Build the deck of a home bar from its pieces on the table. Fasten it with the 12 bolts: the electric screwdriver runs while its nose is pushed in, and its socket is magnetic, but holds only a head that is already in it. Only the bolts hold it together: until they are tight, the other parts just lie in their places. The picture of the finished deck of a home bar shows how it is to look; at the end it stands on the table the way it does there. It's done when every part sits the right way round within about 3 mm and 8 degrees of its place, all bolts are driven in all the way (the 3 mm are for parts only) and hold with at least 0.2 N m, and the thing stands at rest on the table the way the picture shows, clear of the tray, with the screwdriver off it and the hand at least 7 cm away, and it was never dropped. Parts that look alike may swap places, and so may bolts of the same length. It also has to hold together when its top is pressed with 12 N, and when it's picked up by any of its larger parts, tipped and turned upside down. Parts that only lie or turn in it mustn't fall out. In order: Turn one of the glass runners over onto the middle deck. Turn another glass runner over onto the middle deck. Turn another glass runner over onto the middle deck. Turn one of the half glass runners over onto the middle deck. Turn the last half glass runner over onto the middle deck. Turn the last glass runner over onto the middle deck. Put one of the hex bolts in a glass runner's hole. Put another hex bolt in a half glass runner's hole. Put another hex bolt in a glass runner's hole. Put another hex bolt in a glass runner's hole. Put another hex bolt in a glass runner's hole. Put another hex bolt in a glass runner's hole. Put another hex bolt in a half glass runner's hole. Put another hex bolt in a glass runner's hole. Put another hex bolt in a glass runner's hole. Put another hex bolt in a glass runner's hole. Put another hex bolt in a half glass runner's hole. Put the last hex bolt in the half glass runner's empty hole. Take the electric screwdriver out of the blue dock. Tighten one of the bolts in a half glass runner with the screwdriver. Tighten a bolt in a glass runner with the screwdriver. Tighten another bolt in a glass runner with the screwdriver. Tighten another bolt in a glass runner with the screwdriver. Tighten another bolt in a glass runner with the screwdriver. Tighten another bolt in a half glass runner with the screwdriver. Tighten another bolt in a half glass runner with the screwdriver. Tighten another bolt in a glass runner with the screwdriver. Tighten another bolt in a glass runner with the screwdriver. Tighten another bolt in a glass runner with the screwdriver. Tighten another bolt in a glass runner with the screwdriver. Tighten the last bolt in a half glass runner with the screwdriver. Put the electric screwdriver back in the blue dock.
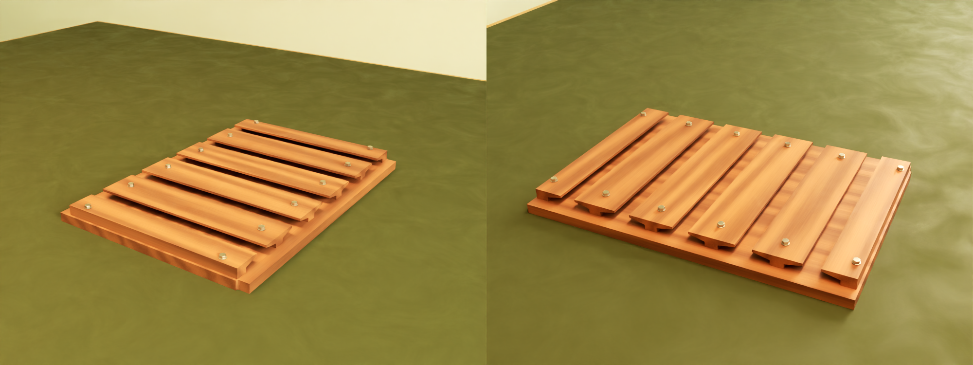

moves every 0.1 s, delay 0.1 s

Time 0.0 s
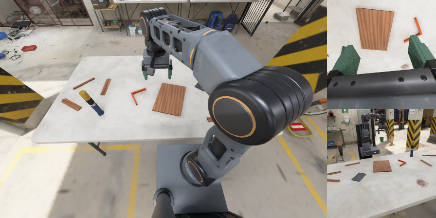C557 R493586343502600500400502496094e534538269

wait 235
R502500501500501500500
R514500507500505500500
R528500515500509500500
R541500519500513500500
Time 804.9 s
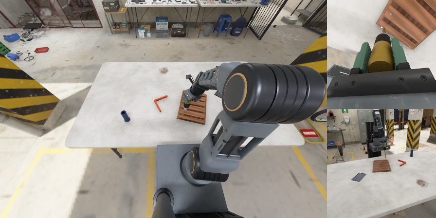C557 R536639350484596521587504550037e542538275

R495507495501500498500
R499503499500500499500
hold
hold
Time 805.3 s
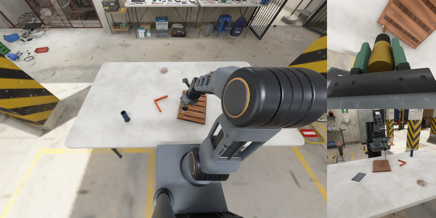C557 R534642348487597522587500550037e540538273

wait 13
R499499501
R498499502
R497500503
R497501504
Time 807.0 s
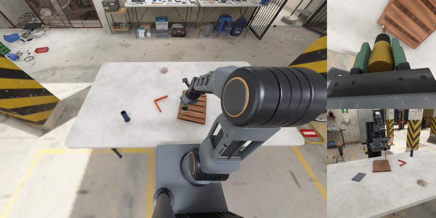C557 R534642348487597522587500550037e540538273

R497501504
R498500503
hold
R500499500
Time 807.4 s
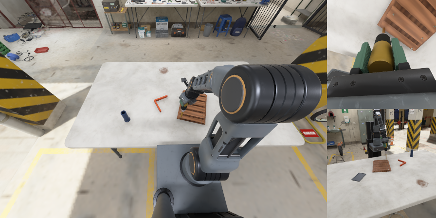C557 R533643350487597522587500550037e540538275

hold
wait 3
R501501500
R501502500
R501502500
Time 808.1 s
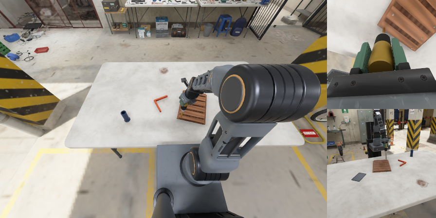C557 R533644350487597522587500550037e540538275

hold
hold
R501501500
R501502501
R500503501
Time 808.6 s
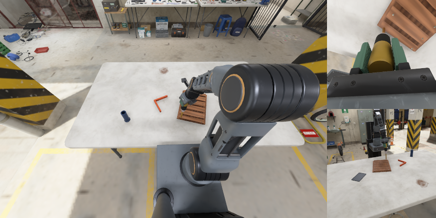C557 R533644350486597522587501550037e540539276

R500503500
R500503500
R501503500
hold
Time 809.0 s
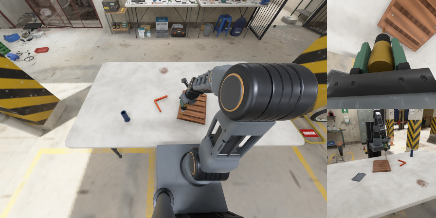C557 R533644350486597522587501550037e540539276

hold
hold
hold
hold
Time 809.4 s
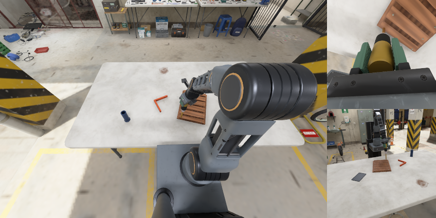C557 R533644350486597522587501550037e540539277

hold
hold
R500502500
R500504500
R500505500
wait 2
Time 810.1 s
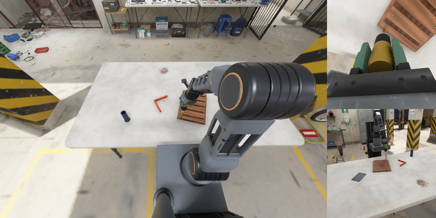C557 R533645350486597522587501550037e540539277

hold
hold
R500503500
hold
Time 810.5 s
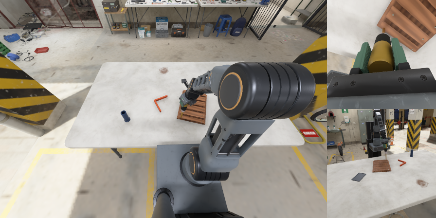C557 R533645350486597522587501550037e540539277

hold
hold
R500503500
hold
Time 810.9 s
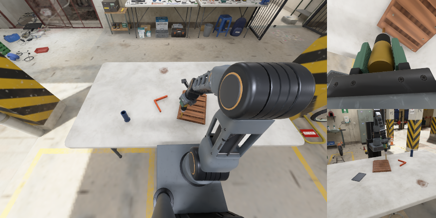C557 R533645350487597522587501550037e540539277

hold
hold
R500503500
hold
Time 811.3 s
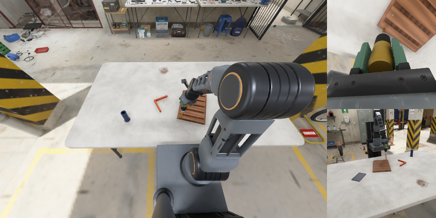C557 R533645350487597522587500550037e540539277

hold
hold
hold
R500503501
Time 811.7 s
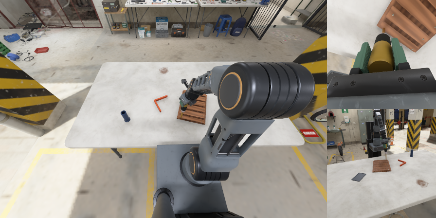C557 R533646350487597522587500550037e540539277

hold
hold
hold
hold
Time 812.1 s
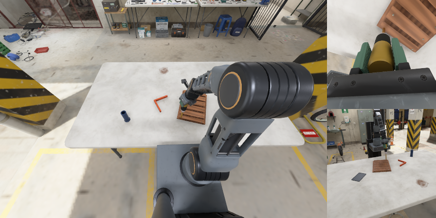C557 R533646350487597522587501550037e540539278

hold
R500503500
hold
hold
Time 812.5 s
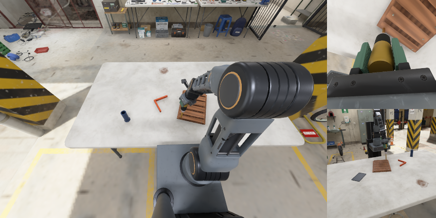C557 R533646350487597522587501550037e540539278

hold
hold
R500503500
hold
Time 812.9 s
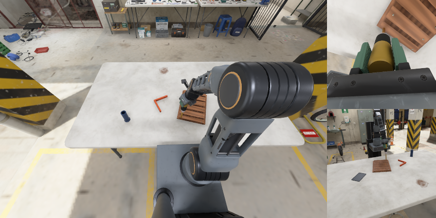C557 R533646350487597522587501550037e540539278

hold
hold
R500503501
hold
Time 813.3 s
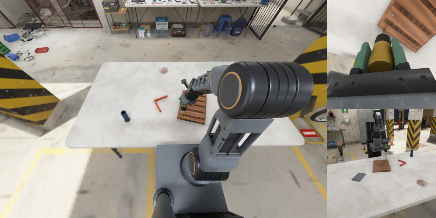C557 R533646350487597522587501550037e540539278

R500503500
hold
hold
hold
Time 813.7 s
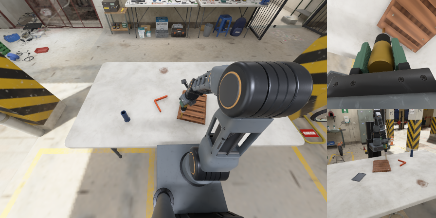C557 R533646350487597522587501550037e540539278

hold
hold
hold
R500503500
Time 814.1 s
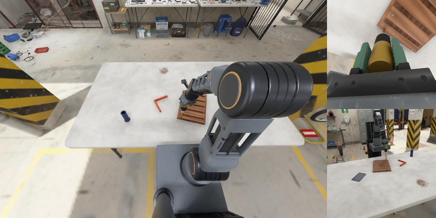C557 R533646350487597522587501550037e540539278

hold
hold
R500503501
hold
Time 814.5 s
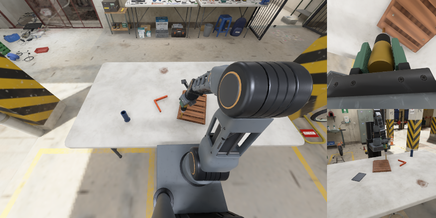C557 R533646350487597522587500550037e540539278

R500503500
R499503500
hold
hold
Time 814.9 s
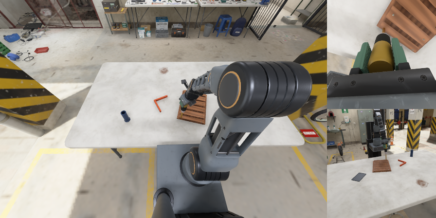C557 R533647350487597522587500550037e540539278

R500503500
hold
R500499500
hold
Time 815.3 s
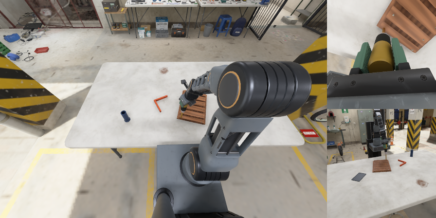C557 R533647350487597522586500551037e540539278

hold
hold
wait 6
R500500501
R509500506497500505500
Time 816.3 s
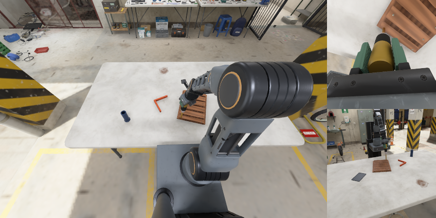C557 R533646350487597522587500550037e540539278

R520501512494500511500
R527504516492500515500
R528506517491500515500
R527508516492501515500
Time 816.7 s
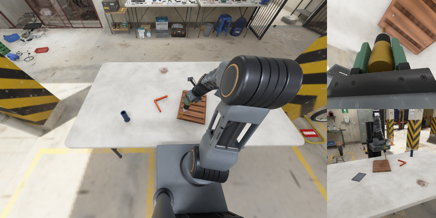C557 R541647355470595512584521549037e544541285

R527508515492501514500
R519504510495500509500
R509498504498500503500
R503494497
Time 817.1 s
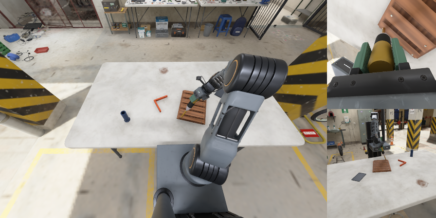C557 R549649360453588502579541546037e553548297

R504493494
R504496495500500501500
hold
R500499499
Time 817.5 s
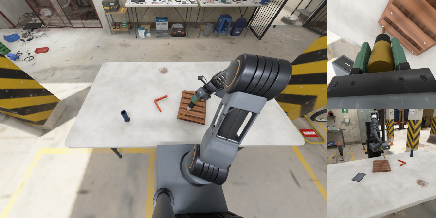C557 R551647358453588503579541546037e553548296

hold
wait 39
R500498500
R493490500500499500500
R483479500501497499500
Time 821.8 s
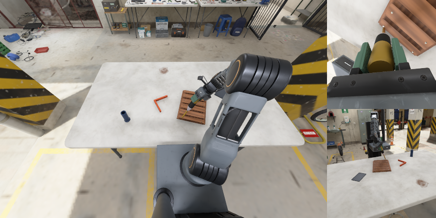C557 R551647358453588503579541546037e553548296

R469474498503494498500
R457475498503492498500
R451479498503492498500
R449482498504491498500
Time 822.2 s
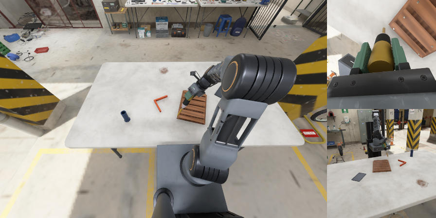C557 R537637358456590502576536554037e547543290

R447483496504491498500
R447483496504491497500
R448483496504491497500
R449483496504491498500
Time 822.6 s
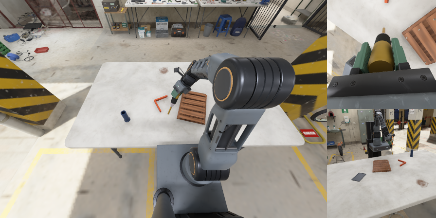C557 R518632356459591502571530564037e540541284

R449485495503491498500
R448487495504491498500
R447488496504490497500
R448488496504491497500
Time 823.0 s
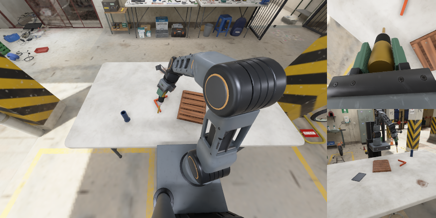C557 R494626354463593502562523575037e534540281

R447487496504491498500
R448487495504491498500
R449488495504490497500
R448491495504490497500
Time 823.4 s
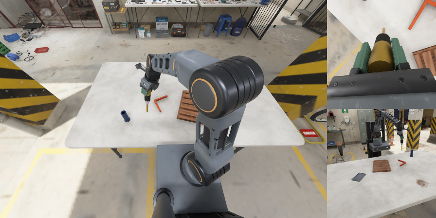C557 R472621352468595503552515584037e528541282

R446493494504491498500
R446493494504491498500
R446493493504490498500
R446495493504490497500
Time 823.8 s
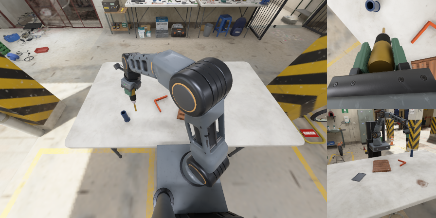C557 R452619350471596504541509591037e518545285

R450499493504491497500
R457501494503492498500
R468504496503494499500
R479507498502496499500
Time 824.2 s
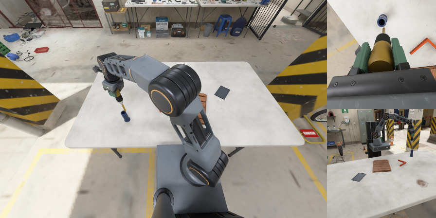C557 R430618347475597506528502596037e506551289

R490506499
hold
hold
hold
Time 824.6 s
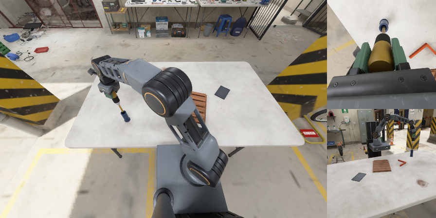C557 R426621347475597506526500597037e502554290

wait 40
R500499500
R499502500
R499507499
R500512499
